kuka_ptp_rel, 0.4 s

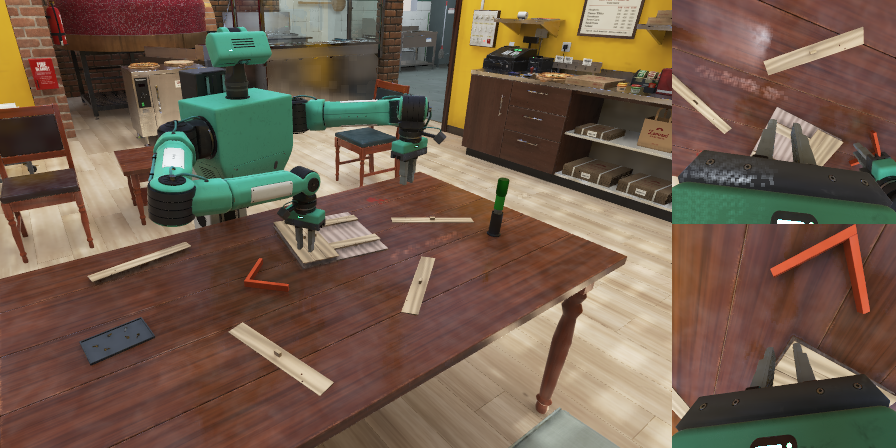R joints 88 37 -97 121 -96 83 -21, 460 -111 93, 0 1 -100, -96 -27 0, 26. L joints 95 32 -79 89 94 -103 51, 632 151 274, 0 0 -100, -12 -99 0, 22. Torso joints 560. Base. Camera 1271 -939 747, -57 69 -45, 76 65 1

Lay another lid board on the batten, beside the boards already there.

R: PTP_REL {A1 -0.52, A2 8.47, A3 1.78, A4 -7.13, A5 1.69, A6 0.80, A7 17.11}
